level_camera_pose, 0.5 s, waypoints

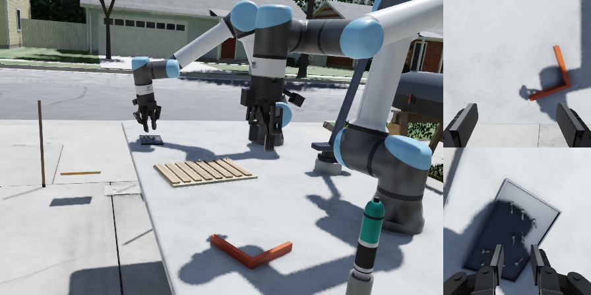R -290 376 1648, 15 98 12, 69 -19 69, 32. L 107 212 860, 0 100 0, 31 0 -95, 85. Camera 443, 2 26 96, 100 -7 0
R427594662515598512569481569032 L527553465500600500531500405085

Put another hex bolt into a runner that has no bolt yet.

R427600663512598513567482572032
